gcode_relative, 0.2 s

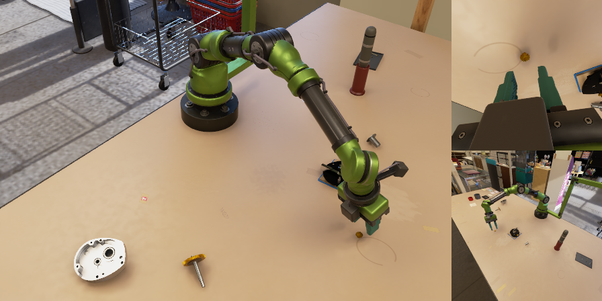R 561 -123 53, 9 33 -94, -97 26 0, 34. Camera 749 -820 841, -48 57 -66, 77 64 0

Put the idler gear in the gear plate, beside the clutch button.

G91 G1 X-0.8 Y-0.7 Z-7.0 A0.0 B0.0 C0.0 S25.8
